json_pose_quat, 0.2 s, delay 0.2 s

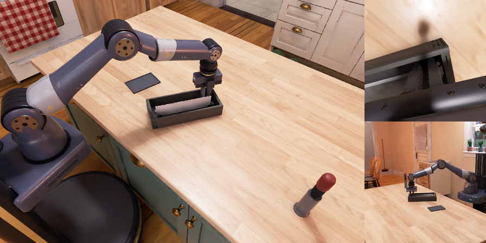R 603 -351 42, 0 0 -100, 74 -68 0, 13. Base. Camera -132 -682 748, 58 35 -74, 53 -85 0
{"arm": {"position": [0.603, -0.351, 0.042], "rotation": [0.001, -0.915, -0.403, 0.002], "gripper": 0.013}, "base": [0.000, 0.000, 0.000]}

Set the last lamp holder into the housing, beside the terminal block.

{"arm": {"position": [0.601, -0.349, 0.036], "gripper": 0.010}}
